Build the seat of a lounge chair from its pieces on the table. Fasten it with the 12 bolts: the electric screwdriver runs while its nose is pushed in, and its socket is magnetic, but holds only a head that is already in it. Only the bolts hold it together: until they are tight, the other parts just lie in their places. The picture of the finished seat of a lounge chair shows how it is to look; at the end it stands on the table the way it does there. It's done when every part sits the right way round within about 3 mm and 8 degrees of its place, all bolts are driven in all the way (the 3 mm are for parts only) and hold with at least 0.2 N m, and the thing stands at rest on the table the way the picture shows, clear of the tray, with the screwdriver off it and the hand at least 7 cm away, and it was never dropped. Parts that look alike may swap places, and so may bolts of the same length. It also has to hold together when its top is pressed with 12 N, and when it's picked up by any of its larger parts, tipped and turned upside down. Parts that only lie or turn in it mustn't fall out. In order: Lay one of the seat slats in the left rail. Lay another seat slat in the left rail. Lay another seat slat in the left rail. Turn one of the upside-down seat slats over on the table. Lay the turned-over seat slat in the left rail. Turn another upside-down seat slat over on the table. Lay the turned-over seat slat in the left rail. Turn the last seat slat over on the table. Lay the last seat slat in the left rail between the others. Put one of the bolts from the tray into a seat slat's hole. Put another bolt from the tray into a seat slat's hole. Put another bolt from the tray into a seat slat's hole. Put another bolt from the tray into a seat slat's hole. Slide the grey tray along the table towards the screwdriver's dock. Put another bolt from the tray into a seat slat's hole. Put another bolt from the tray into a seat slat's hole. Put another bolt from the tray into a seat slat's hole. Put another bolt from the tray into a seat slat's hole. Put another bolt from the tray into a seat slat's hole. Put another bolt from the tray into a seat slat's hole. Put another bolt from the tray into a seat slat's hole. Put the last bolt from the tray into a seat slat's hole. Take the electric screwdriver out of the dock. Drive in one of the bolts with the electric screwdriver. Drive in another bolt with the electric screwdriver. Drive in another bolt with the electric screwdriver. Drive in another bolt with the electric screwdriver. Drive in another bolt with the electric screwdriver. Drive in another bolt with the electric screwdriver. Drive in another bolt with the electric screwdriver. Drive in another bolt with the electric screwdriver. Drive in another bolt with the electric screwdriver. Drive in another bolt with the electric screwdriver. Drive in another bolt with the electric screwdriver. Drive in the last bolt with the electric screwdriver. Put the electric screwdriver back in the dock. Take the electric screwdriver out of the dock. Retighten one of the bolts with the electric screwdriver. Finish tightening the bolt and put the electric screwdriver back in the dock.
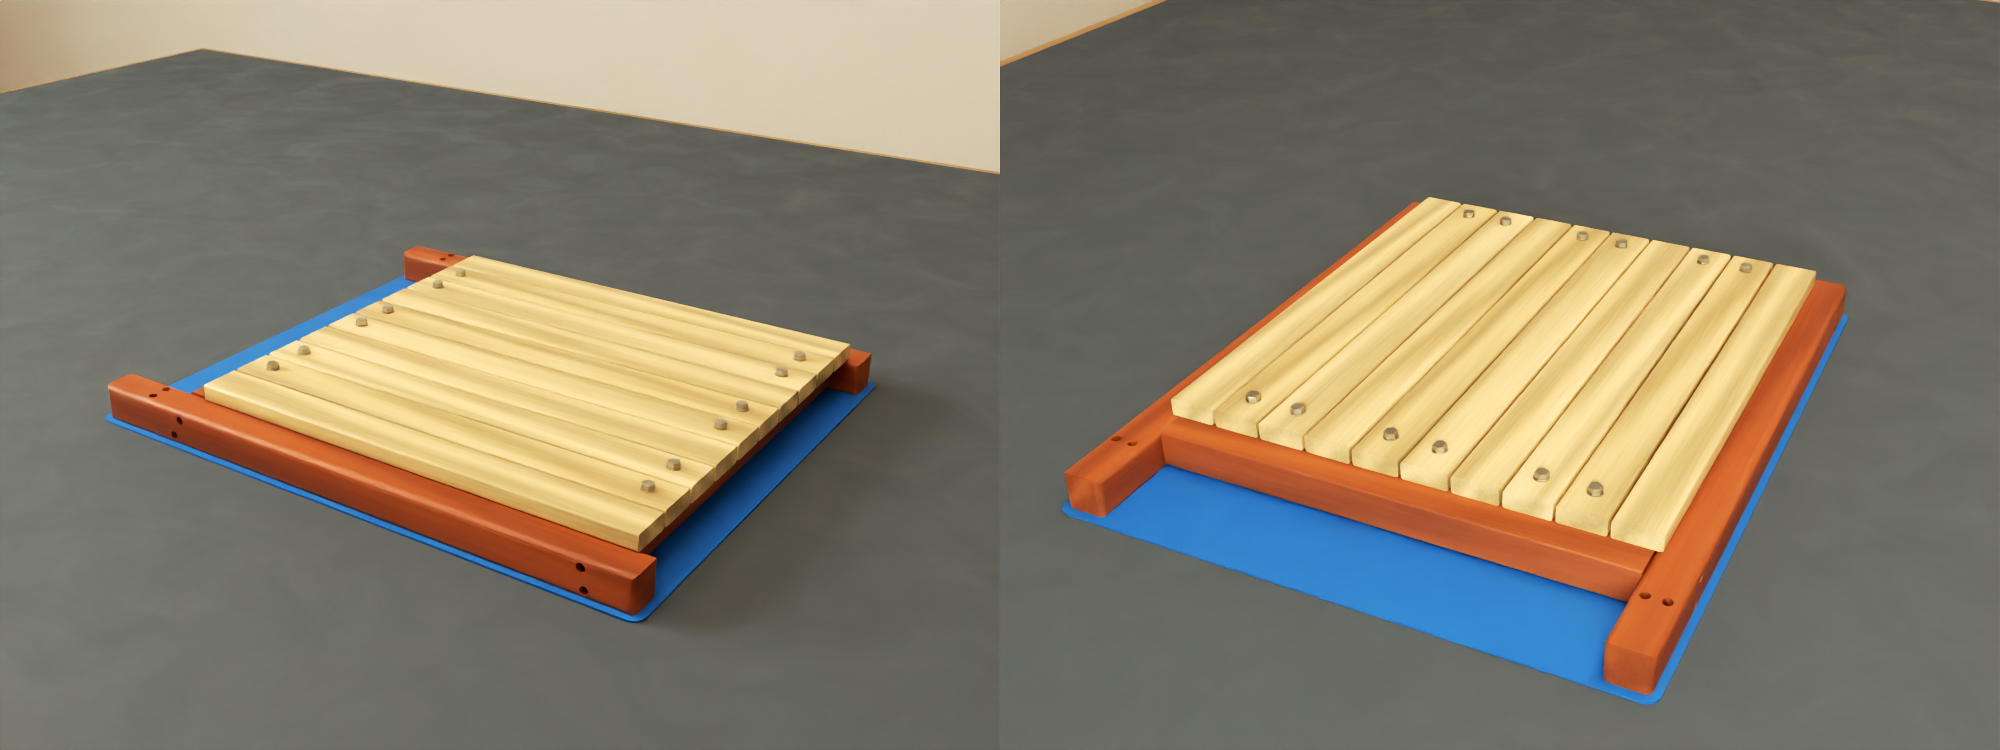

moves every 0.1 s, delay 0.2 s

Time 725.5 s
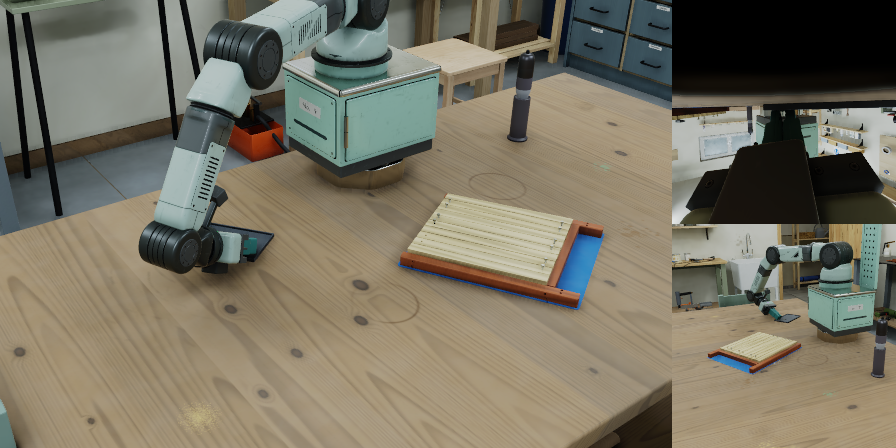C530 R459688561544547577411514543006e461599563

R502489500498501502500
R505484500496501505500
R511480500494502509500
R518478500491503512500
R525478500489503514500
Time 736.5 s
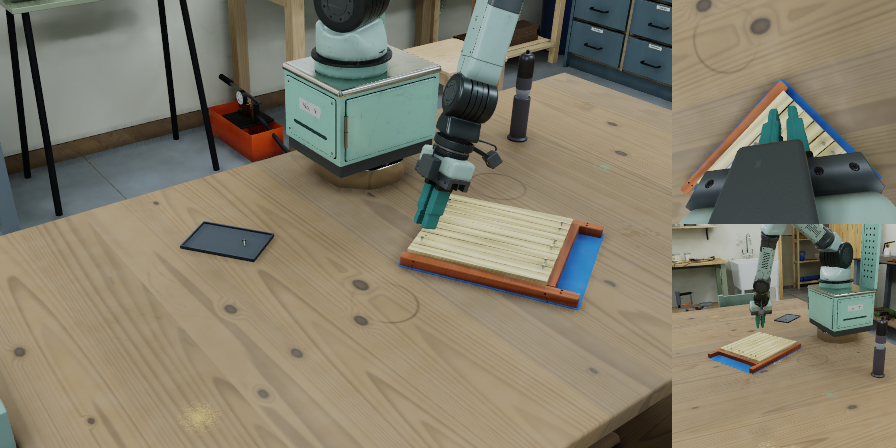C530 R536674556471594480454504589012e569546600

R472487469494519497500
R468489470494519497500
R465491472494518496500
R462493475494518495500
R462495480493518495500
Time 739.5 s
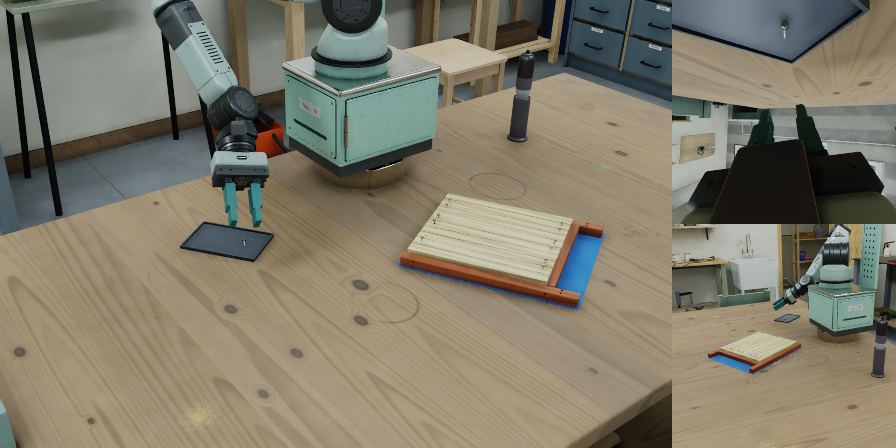C530 R458673555515556418595514527032e416578645

R497516520498502493500
R498515514
R499511508
R500507504500500500500
R500504501
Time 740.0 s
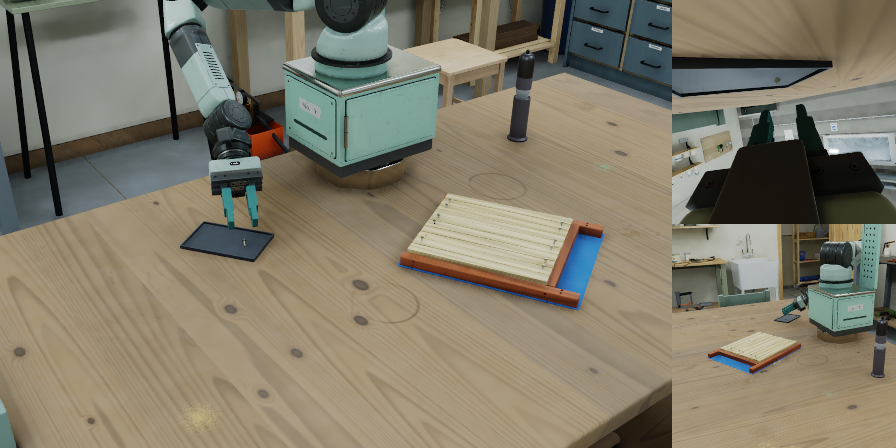C530 R456681567519547414598500522032e420601674

hold
hold
hold
hold
hold
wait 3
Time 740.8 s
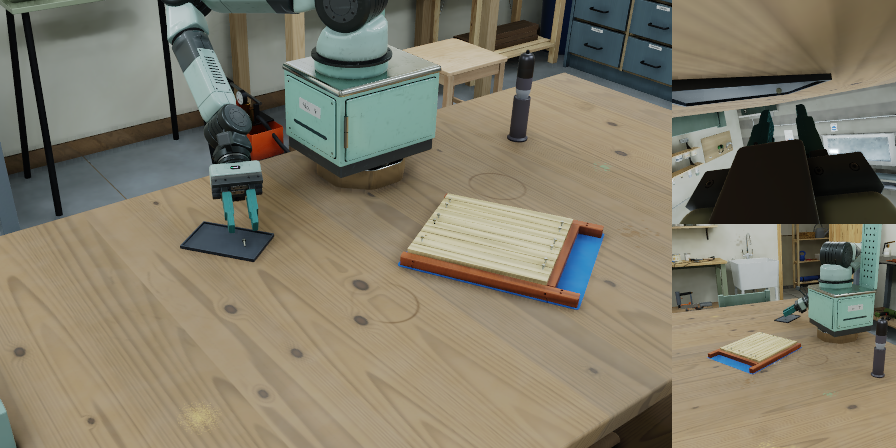C530 R456682567519547414598500522032e420602675

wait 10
R500500501500500500479
hold
R500500500
hold
R500501500
R500503500
R500507500
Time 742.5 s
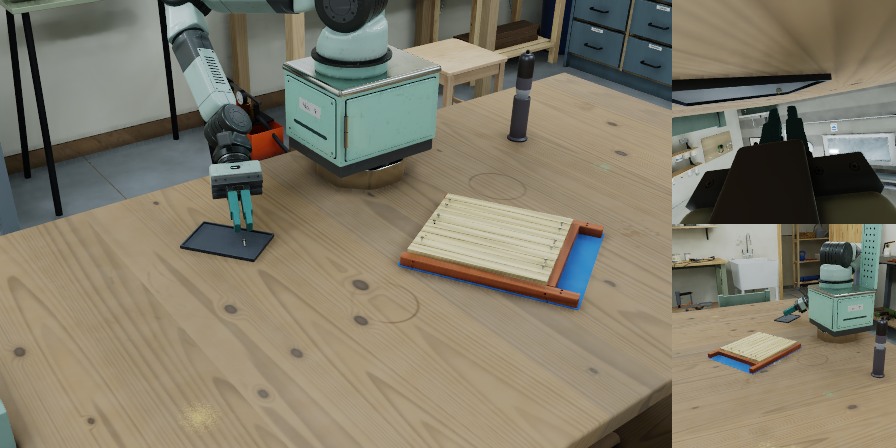C530 R456682567519547414598500522011e420602675

R500510501500501500500
R499511501
R499509500
R500507500
R500505500e500503498
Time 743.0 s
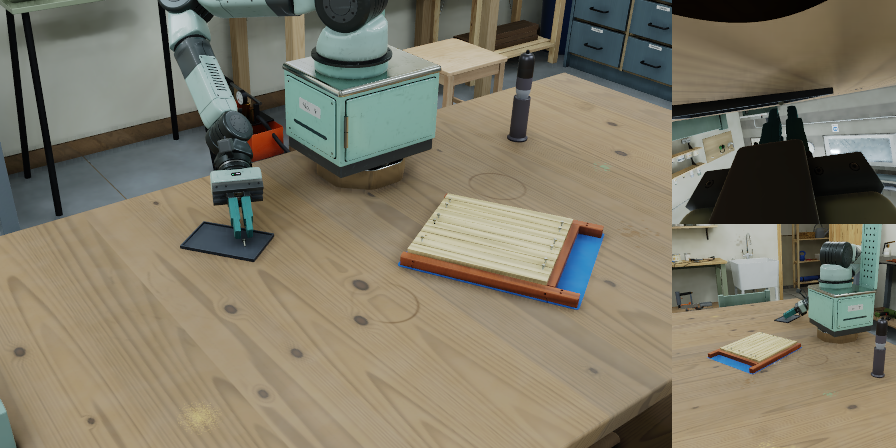C530 R456687568518547414598500521011e421606676

R499503500
hold
R500501500
R500500500500500500489
hold
hold
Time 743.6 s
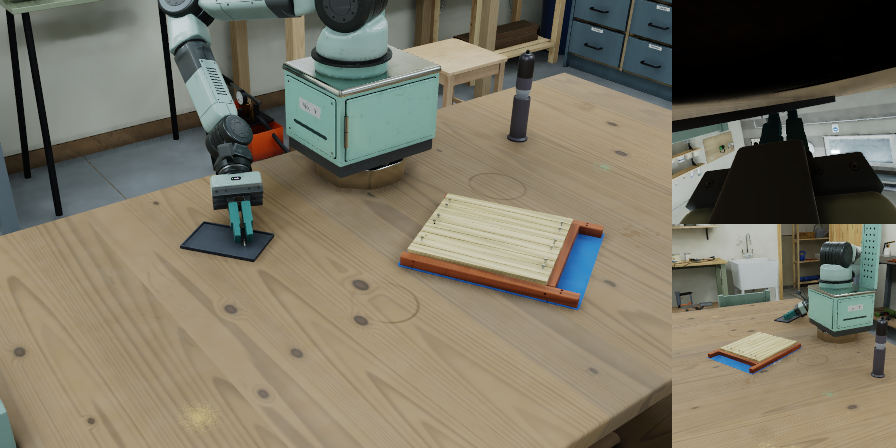C530 R456688568518547414598500521011e421607675

hold
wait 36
R500499500
R500497500
R500493499501500501500
R501489496502499502500
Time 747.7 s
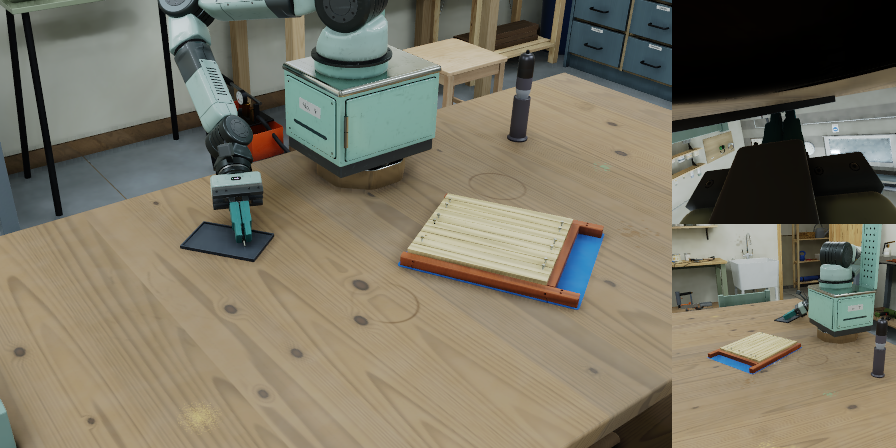C530 R456688568518547414598500521006e421607675

R503486491504499505500
R505482485506498507500
R509481478509497510500
R513481470511496513500
R519482465512495515500
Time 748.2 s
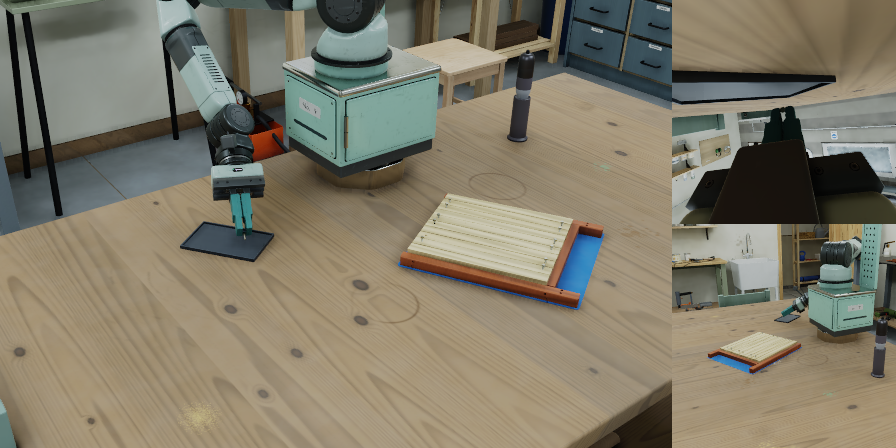C530 R457682564517553417597505522006e416593661

R524484465513495515500
R530486467513495514500
R534489470513494513500
R539491474514494513500
R542493479514493513500
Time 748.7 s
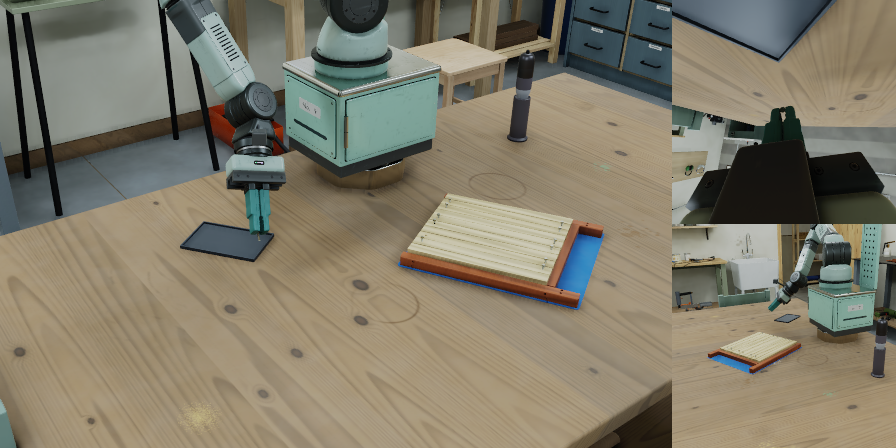C530 R467673548508572432592522534006e427561612

R544495485514493513500
R544497489514493512500
R547497494515493512500
R546498500514493511500
R546499504513493510500e582486489
